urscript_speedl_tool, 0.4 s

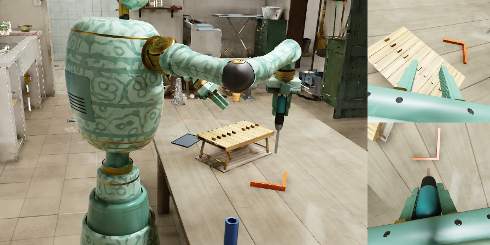R 350 432 1338, 0 100 1, 100 0 -5, 31. L 186 502 1633, 73 64 -23, -31 0 -95, 40. Base. Camera 1507, 1 34 94, 100 -2 0

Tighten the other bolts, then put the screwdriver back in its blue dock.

speedl(in_tool([-0.192, 0.034, 0.023, 0.00, 0.00, 0.00]), a=5) # right
rq_move(255) # right
speedl(in_tool([0.000, 0.000, 0.000, 0.00, 0.00, 0.00]), a=5) # left
rq_move(162) # left
set_base([0.000, 0.000, 0.000])
